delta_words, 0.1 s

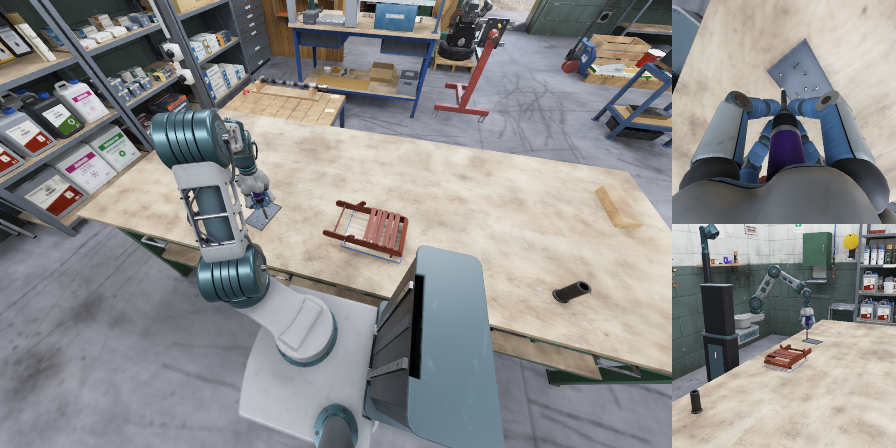R -292 652 577, -3 100 1, 33 0 94, 21, tips 0 -20 156, 20 0 156, 0 20 156, -20 0 155. Base. Head -75 54. Camera 779, 0 81 59, 100 0 0

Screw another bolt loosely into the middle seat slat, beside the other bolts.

R right 4 up 2 away 1 close 15t501521488i459502469m505462472r537502472 B500500500
